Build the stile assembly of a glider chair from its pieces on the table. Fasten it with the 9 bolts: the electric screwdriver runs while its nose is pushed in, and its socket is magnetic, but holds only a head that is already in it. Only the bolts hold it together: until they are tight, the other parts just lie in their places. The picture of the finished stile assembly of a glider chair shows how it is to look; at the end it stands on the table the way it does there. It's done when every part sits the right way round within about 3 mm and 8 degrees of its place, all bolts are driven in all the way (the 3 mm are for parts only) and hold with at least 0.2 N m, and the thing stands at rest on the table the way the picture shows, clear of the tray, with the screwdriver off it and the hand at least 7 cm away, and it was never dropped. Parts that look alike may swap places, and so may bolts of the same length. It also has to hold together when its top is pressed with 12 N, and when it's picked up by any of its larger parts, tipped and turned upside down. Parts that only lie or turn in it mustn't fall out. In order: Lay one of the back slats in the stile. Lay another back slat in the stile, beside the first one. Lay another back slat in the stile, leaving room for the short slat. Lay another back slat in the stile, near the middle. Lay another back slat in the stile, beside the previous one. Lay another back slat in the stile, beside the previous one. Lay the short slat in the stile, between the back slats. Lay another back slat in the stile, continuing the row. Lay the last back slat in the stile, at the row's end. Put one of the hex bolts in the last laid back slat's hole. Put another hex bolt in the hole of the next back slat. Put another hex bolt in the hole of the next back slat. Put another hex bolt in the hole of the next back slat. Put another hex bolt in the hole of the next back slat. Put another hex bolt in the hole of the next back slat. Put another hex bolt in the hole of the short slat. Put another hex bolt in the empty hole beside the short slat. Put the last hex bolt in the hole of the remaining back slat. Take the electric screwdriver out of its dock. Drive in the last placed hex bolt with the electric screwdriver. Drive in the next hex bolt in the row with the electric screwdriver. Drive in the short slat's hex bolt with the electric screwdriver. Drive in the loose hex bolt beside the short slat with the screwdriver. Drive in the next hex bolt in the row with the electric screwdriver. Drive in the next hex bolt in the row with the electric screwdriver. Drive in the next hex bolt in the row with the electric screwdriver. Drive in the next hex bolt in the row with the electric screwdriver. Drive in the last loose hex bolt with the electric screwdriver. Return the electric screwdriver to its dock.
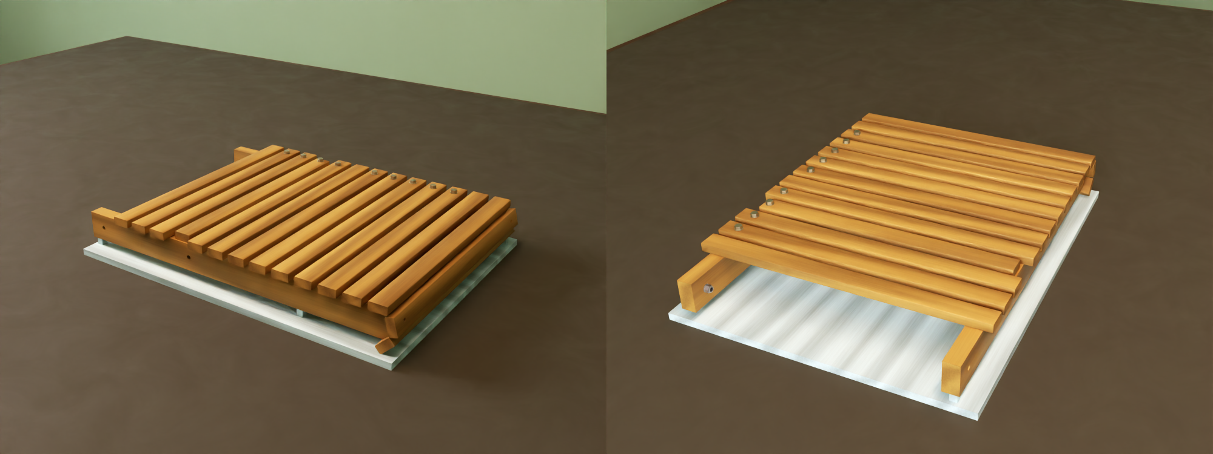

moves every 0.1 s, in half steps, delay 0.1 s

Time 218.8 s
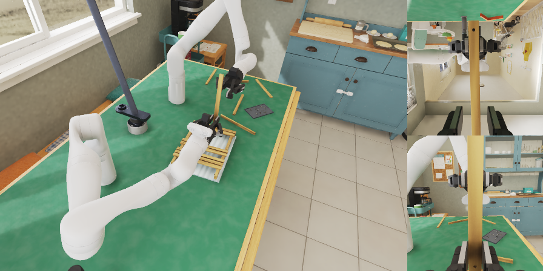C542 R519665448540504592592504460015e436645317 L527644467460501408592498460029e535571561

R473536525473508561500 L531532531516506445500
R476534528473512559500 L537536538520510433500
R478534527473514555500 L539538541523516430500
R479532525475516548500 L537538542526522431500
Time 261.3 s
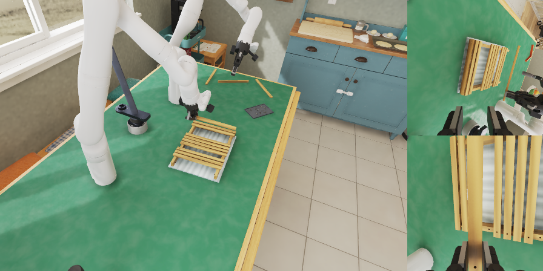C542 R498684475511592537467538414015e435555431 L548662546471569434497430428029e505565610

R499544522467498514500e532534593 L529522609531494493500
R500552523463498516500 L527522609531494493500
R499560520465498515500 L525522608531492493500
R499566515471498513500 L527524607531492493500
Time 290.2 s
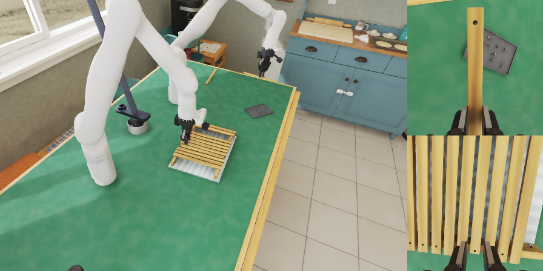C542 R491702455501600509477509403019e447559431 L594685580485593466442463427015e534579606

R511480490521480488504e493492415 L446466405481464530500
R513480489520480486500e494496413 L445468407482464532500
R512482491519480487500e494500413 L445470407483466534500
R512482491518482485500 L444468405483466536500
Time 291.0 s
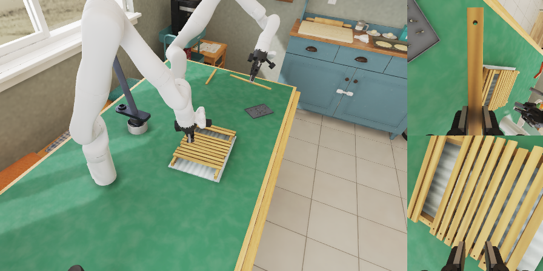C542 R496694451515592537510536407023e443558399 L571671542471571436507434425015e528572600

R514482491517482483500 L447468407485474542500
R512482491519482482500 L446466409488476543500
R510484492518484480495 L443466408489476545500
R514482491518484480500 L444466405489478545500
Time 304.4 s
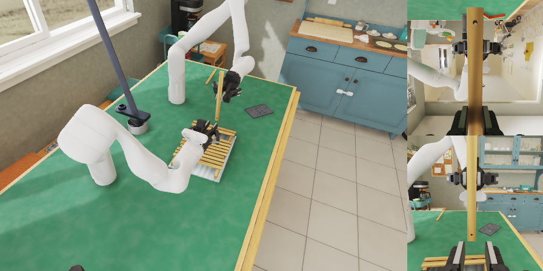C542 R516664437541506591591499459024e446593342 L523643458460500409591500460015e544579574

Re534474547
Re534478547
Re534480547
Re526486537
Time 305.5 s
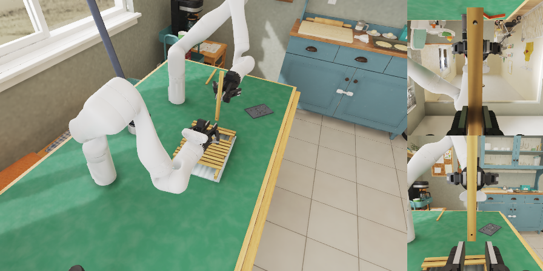C542 R516664437541506591591499459024e456585356 L523643458460500409591500460015e544579574

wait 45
R501500502
R505500515502500499500
R510498533504498501500
R517498551506496500500
R519496559506496498500
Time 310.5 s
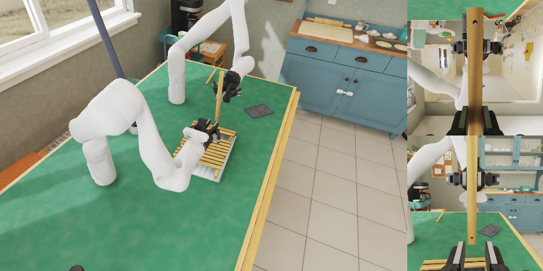C542 R517664440540505591592500460024e458586356 L523643458460500409591500460015e544579574

R517498553506498498500
R514500539504500501500
R510500526
R505498515500500500500
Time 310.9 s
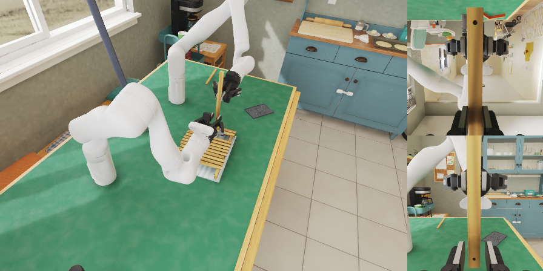C542 R521663451538501592592501462024e465590359 L523643458460500409591500460015e544579574

R502500506
R501500502500500500489
hold
hold
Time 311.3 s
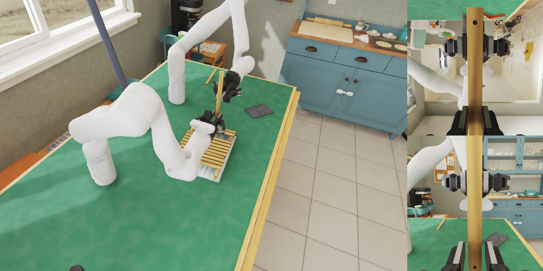C542 R522663453538501592592501462021e466590360 L523643458460500409591500460015e544579574

hold
hold
R500500500500500500497
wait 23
L500500500500500500515
hold
hold
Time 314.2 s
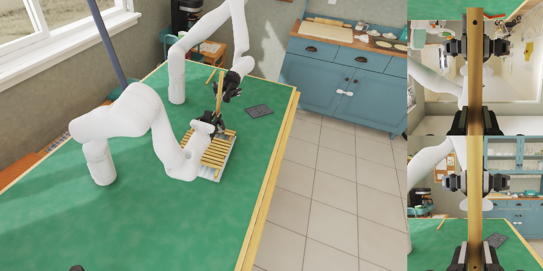C542 R522663453538501592592501462015e466590360 L523643458460500409591500460019e544579574

hold
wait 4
R498500494 L502500506
R488500479 L511500524
R481506471496500508500 L520502537
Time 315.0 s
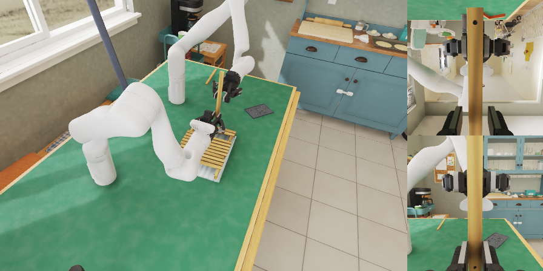C542 R521663453538501592592501462015e466590360 L523643459459500409591500459030e544579575

R479516489488502526500e476448539 L521502541
R481522511481502541500e482418592 L516500537
R482524528479504546500 L511504541504500499500
R487526528479506546500e476428603 L503508548509502497500
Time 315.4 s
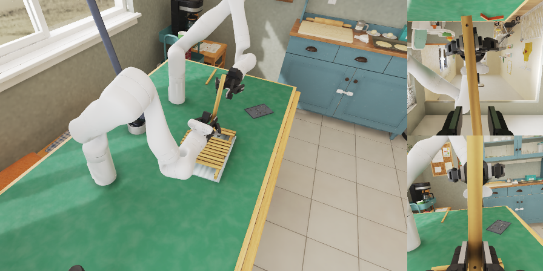C542 R517666450538514592591513460015e462581367 L527644467460500408592500460030e542578580

R486526531480508544500 L501512566517502494500
R488522530480510539500e470444592 L502516587521500492500
R487522528481512535500 L500518600524500491500
R490520525480512533500e467460578 L499520603524502491500
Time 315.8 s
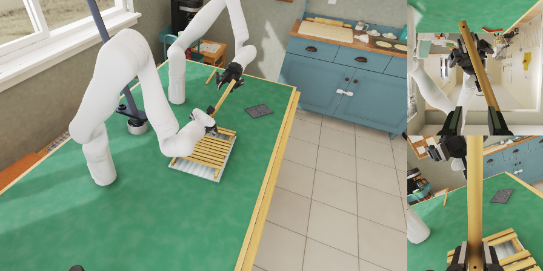C542 R514672456534538586581535452015e457568386 L528646480460511409592501460030e532571586

R490520521482512532500 L498522605526502490500
R491516522483510530500e470472569 L497522610526500490500
R490516521482512528500 L496522612526502490500
R490516521484512525500 L499524613526502490500
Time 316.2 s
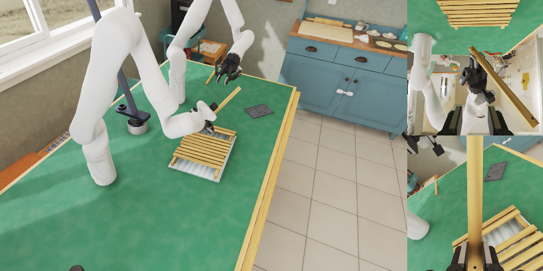C542 R512676461530555578567546441015e451561401 L527650503462530412592502461030e516562589

R492516518485514523500 L499526613526502490500
R492516518484514521500e477486547 L498528611526502490500
R490512519484512521500 L499528607526502490500
R491514516484512521500e481490552 L498524601527502492500
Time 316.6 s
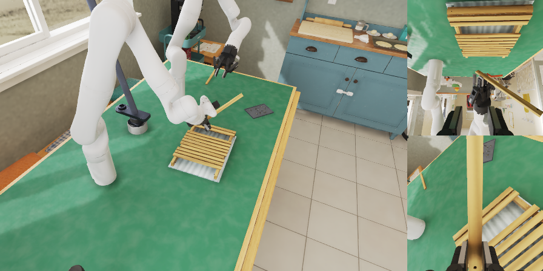C542 R510679465527566570554549432015e446558410 L527655524465546418592502462030e504557590

R493512515485514518500e481492554 L502522597524500491500
R492514518485514518500 L502524597524500491500
R493512515485514518500e486496548 L501526596524502491500
R493512515487512516500e487498552 L501524596523502492500
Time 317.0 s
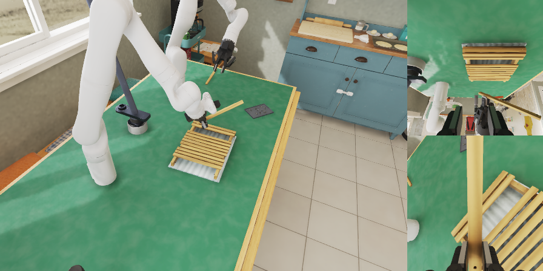C542 R508682468523577560540549422015e443556420 L527660545469562427593503463030e497555589

R495512515487512516500 L502520597523500492500
R493514515485514516500e491502550 L502520599524500491500
R493514515485516516500e489504557 L500522600524500491500
R490514519484516514500 L499522603524500491500
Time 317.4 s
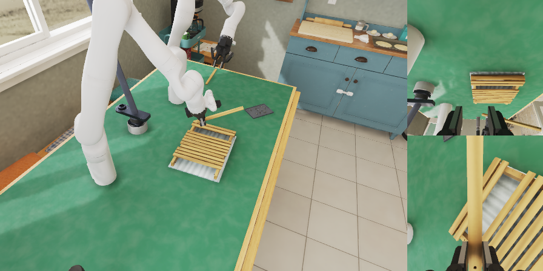C542 R507685471517586549525544414015e441557430 L527665568474576440593503464030e493554589

R494514517484516514500e488508560 L498522601524500491500
R492514518484516514500e489514570 L499522603526500490500
R494516517482518515500e489518574 L501522606526500490500
R492516520482518515500 L497520610526500490500
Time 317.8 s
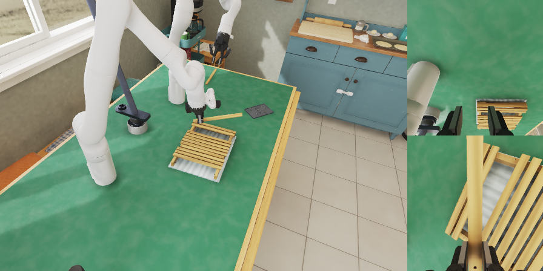C542 R505687475513592537509536407015e439558443 L527669589480586454594503465030e491553590

R490516519482518515500 L496520610528498490500
R490516519480518514500e492524567 L498522611527498488500e486500507
R490516521480520514500 L501520613527500488500
R491520522478522515500e493538581 L503520612526500490500
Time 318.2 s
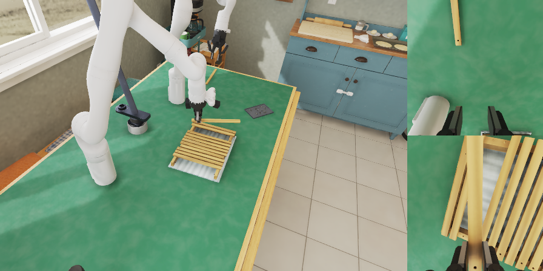C542 R503690479507597524493524403015e437562456 L526673612487595470594502467030e489553591

R491522522475524513500 L503518607526498490500
R487530524475524513500 L501518602524498491500
R489542523475524513500e504562588 L502516599524500489500
R492550520478522510500 L502514593522500490500
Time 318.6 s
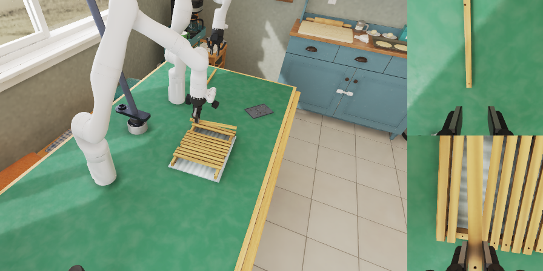C542 R501695484499600507475507403015e437571472 L526677634494599487595501468030e489554595

R492548514488512507500 L503512573518500491500
R499536503 L503510548513500495500
L503506520
R500504500
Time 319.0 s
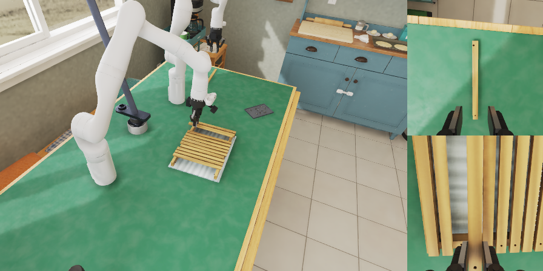C542 R500704486494600497465495406015e439581484 L526680650500600499595500468030e489555598

L502500499
hold
hold
hold
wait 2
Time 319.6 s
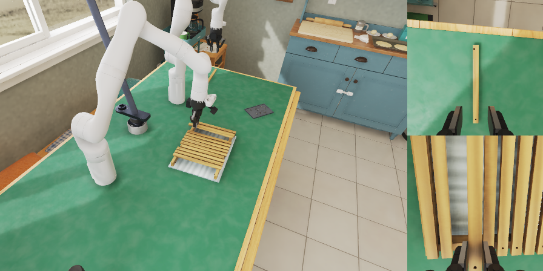C542 R500705486494600497466495406015e439581484 L526680651500600500595500468030e490555598

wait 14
R500502500 L500502500
R499514498501498497500 L499518496
R499526496 L497538491
R499528496502500499500 L496564484
R502520499504500499500 L496580482
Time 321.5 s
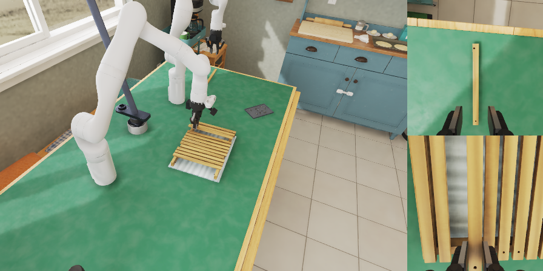C542 R499707486495600497466496406015e440582484 L526684650500600500595500468030e491556599

R502514499 L494594479
R499510498 L492594479
L493590481
L495580487
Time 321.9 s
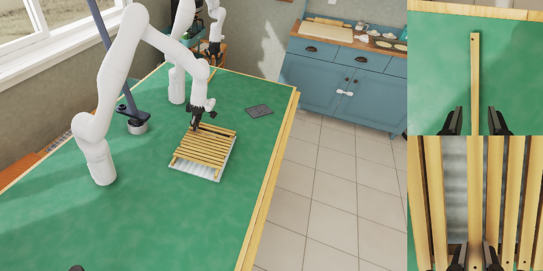C542 R500711486496600499467498406015e441582484 L525703646499600499595500468030e497561607

L499566492
R501500502 L499554496
L500538500
L500526500
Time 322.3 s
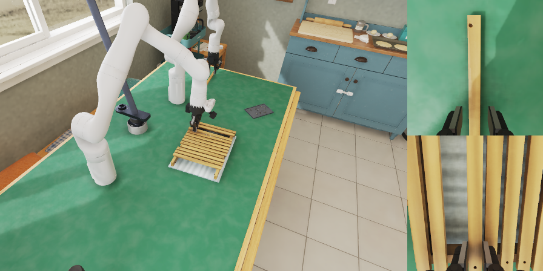C542 R499711486496600499466498406015e441582484 L525717644500600500595500468030e504567616

L501516502
L500512500
L500506500
L500502500500498500482
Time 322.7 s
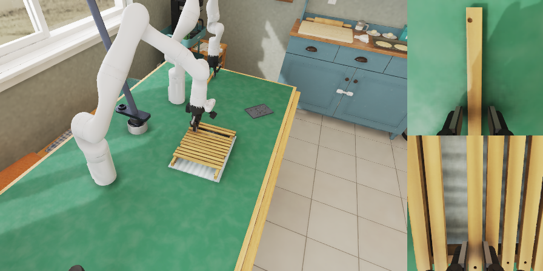C542 R500711486496600499466498406015e441582484 L525722644500600500595500468030e506570619

hold
hold
hold
hold
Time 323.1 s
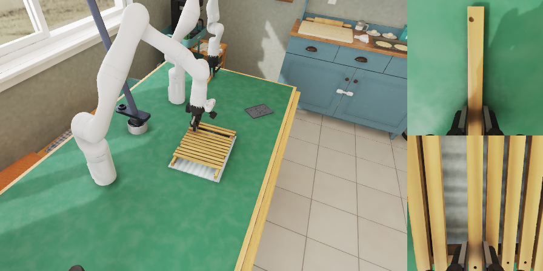C542 R500711486496600499466498406015e441582484 L525722644500600500595500469015e507570619

hold
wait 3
Re548460421 Le518500485
hold
hold
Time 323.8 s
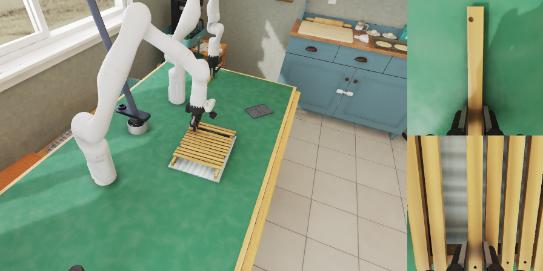C542 R499711485495600499466497406015e443581481 L525722644500600500595500469015e508570618

hold
hold
R500498500
R501498502
hold
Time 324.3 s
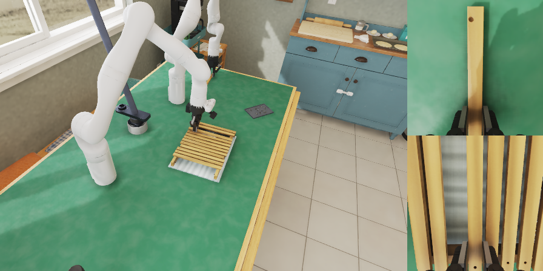C542 R500711486496600499466498406015e447577474 L525722644500600500595500469015e509570617

hold
hold
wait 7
R499500498
hold
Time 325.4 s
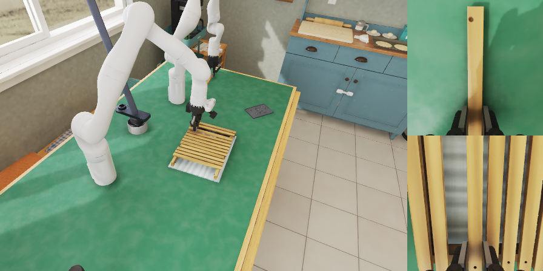C542 R500711486496600499466498406015e447577474 L525722644500600500595500469015e509570618

hold
R500500500
hold
hold
Re509498490
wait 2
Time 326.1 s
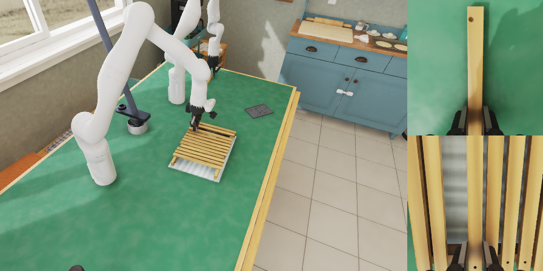C542 R499711486496600499467498406015e448577474 L525722644500600500595500469015e509570618

hold
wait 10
R500500500500500500504 L500492500
L500474500
L501450496500502500500
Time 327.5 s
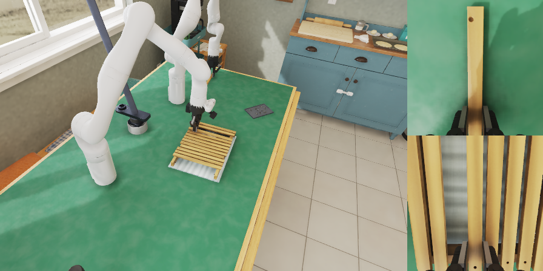C542 R500711486496600499466498406015e448577474 L525722644500600500595500469015e509570617

L503428484494508502500
R500494500 L505414466489514504500
R500482500 L504414447481520507500
R501472502 L502422429476524509500
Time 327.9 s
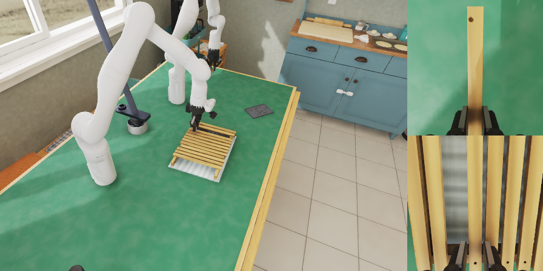C542 R500711486496600499466498406019e448577473 L525710642499600498594500465015e502562607

R501470502 L500428419473528508500
R501472497504500499500 L502436412472528506500
R500470487512500493500 L502448406470528507500
R497464475522502490504 L502458401470526505500
